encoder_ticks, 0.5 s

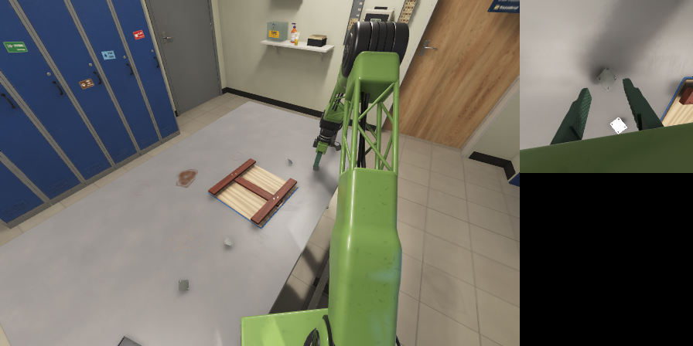R joints 15 48 96 9 42 93, 861 -192 39, -8 13 -99, -90 42 13, 54. Torso joints 580. Base. Head -5 42. Camera 23 188 748, 74 -7 -67, -9 -100 0
2222,2597,3143,2149,2527,3109,54,580,0,0,2048,1990,2526

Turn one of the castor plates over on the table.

2232,2638,3052,2178,2722,2752,55,580,0,0,2048,1992,2527
